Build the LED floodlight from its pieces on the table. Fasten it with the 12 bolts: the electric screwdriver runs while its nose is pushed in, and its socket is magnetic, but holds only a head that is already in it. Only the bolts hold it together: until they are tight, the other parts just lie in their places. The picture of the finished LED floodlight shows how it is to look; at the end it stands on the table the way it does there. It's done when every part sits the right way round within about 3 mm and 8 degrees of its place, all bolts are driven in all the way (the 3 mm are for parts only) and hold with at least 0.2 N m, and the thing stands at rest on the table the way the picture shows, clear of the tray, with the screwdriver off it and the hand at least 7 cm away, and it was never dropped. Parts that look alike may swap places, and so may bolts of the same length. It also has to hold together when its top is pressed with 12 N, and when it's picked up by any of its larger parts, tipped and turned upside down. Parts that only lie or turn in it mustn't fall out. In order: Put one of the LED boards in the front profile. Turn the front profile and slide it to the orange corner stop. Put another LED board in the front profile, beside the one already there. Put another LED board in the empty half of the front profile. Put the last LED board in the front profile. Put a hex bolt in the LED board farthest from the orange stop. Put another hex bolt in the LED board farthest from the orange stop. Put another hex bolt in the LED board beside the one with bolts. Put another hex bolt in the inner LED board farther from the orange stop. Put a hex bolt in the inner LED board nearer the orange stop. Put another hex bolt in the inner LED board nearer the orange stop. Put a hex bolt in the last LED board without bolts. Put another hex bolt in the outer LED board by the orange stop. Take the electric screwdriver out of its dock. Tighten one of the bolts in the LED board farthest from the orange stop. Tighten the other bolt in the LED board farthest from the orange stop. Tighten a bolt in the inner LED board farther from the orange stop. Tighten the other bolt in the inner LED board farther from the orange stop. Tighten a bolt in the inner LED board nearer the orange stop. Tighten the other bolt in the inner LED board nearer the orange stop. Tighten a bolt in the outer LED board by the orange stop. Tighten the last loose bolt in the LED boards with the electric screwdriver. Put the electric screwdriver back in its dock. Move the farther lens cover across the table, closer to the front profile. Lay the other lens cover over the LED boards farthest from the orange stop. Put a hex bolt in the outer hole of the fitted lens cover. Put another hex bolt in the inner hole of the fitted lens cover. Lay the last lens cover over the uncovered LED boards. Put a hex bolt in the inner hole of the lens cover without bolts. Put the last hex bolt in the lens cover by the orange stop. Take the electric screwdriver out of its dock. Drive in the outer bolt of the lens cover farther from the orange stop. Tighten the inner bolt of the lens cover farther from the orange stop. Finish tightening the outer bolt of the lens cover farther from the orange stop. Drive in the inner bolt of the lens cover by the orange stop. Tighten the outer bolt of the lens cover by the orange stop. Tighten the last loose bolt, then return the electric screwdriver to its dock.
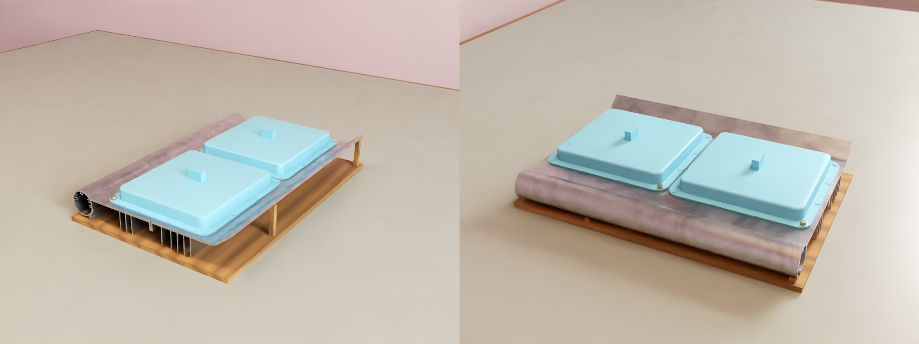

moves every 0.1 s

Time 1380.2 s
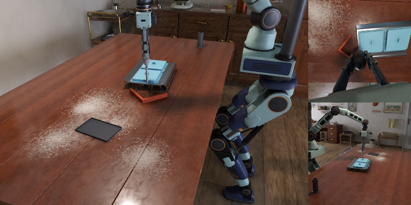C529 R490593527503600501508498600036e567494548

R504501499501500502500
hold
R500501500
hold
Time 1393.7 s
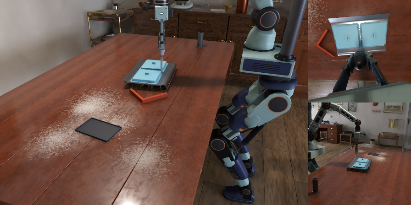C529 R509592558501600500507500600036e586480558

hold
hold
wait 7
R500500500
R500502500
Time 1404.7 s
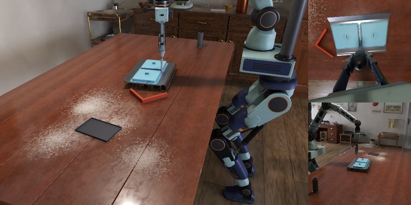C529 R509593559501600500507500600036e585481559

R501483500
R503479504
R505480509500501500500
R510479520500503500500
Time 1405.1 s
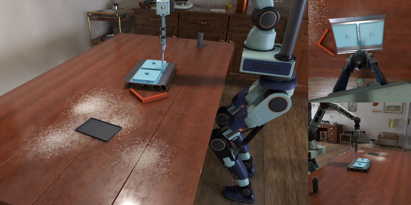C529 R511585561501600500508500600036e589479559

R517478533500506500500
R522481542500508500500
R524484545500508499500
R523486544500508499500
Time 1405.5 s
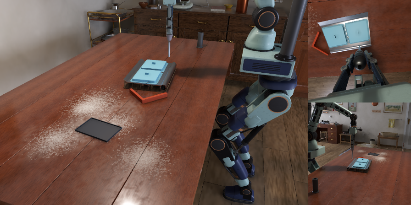C529 R521577579501600499519500598036e599475562

R522487544500508500500
R523487544501508500500
R523488545501508499500
R522489546501509499500
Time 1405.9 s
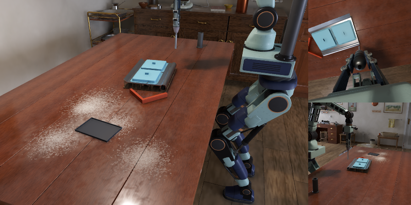C529 R531572598501600500531500595036e605473564

R522491546500509500500
R522492545500508500500
R522492545501508500500
R522493546501509499500
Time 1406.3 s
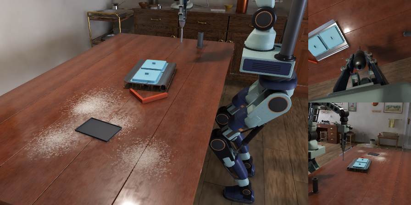C529 R542569618501600499543500590036e608472567

R522494546501509499500
R522494545500508500500
R524494547500508500500
R525494548501509500500
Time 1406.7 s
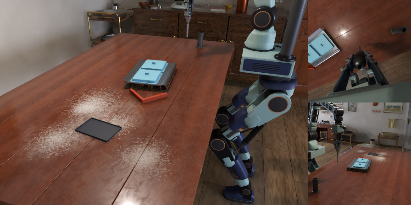C529 R551567635501600499553500585036e607474573

R524495546501509500500
R524496545501509500500
R524498546501509500500
R524498546501508499500
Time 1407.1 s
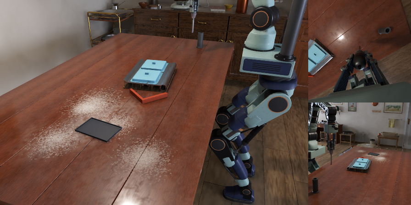C529 R562565655501600499564500577036e604477581

R523498546500508500500
R523498546501509500500
R524499546501509500500
R523500546501509500500
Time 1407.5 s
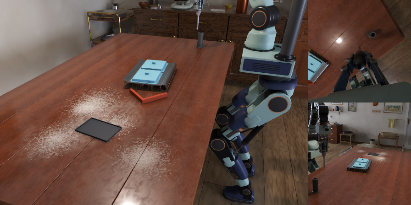C529 R575565677501600498575500567036e602483594

R523502547501509500500
R522506546501509500500
R520510542501508500500
R516514532501506500500
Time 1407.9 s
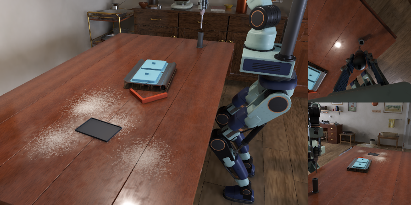C529 R585568696501600498583500556036e601493610

R510515519501504500500
R504509508
hold
R500499500
hold
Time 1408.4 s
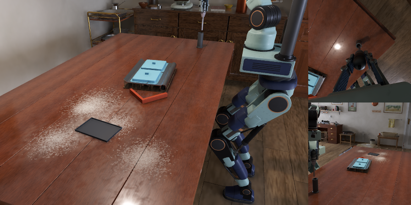C529 R586572699501600499584499554036e602497614

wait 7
R500503500
R499512499
R498522499500500501500
R498531500
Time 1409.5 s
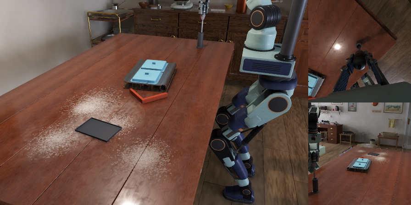C529 R586577699501600499584500554036e601497614

R500536500
R501537499
R501534499
R500527500
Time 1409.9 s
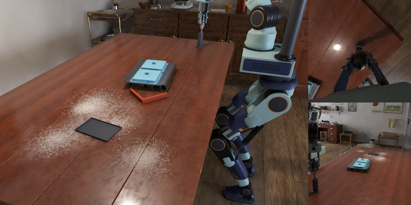C529 R586592699501600499584500554036e600500616

R499520501
R499513500
R500507499
hold
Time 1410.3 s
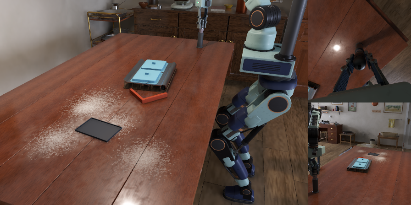C529 R586600699500600499584500554036e599502618

R500500500
hold
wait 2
R501500500
hold
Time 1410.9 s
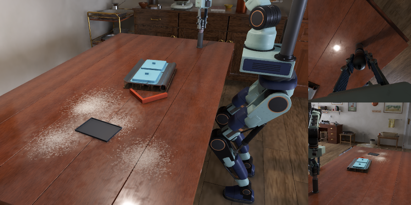C529 R586601699500600499584500555036e599502618

R501501499
hold
hold
hold
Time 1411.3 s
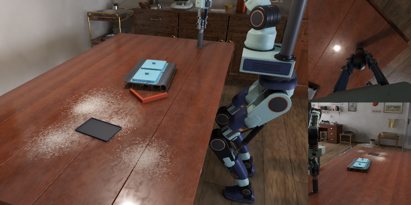C529 R586601699500600499584500555036e599502618

R501500500
hold
R501501499
hold
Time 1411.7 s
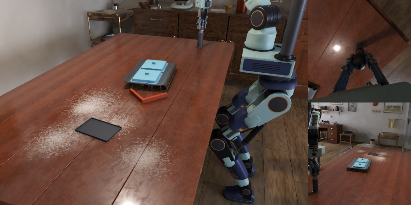C529 R586601699500600499584500555036e599502618

hold
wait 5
Re504500503
hold
hold
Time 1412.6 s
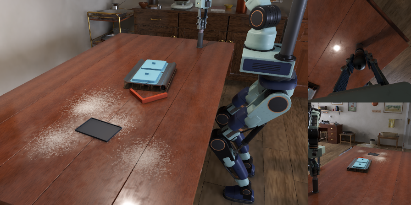C529 R586601699500600499584500555036e600502618

hold
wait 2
R501502499500500499526
hold
R500501500
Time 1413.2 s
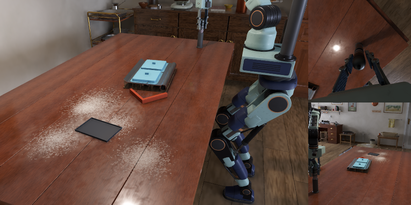C529 R586602699501600499584500555044e600502618

hold
hold
hold
R500496500
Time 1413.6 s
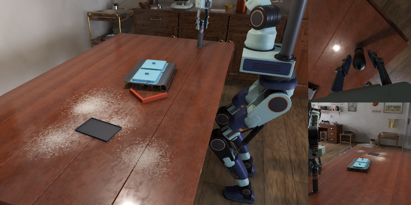C529 R586602699501600499584500555062e600502618

R500487500
R499474500
R499461499
R500453496
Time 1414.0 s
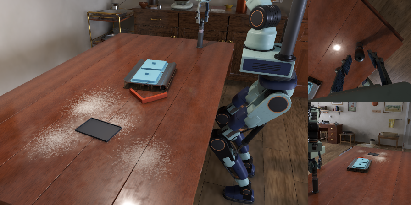C529 R586591699501600500584500555062e601499616

R504452490
R508460480
R513473468
R514487465
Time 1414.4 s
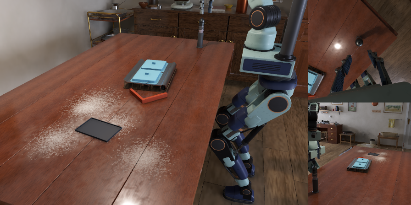C529 R589573688501600500584499554062e605489606

R511501474
R506508486499499500500
R502507494
hold
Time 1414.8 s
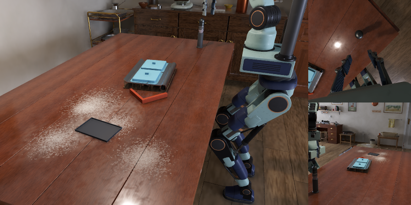C529 R592575682500600500583500555062e607484599

R500500500
hold
hold
hold
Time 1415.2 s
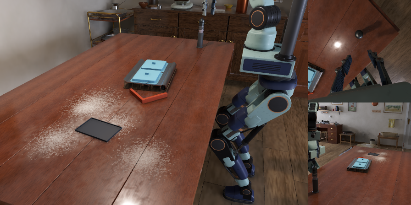C529 R592575682500600499583500555062e607484599

hold
hold
hold
hold
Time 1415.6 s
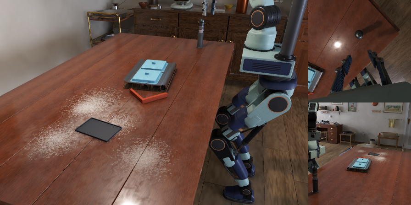C529 R592575682500600499583500555062e607484599

done
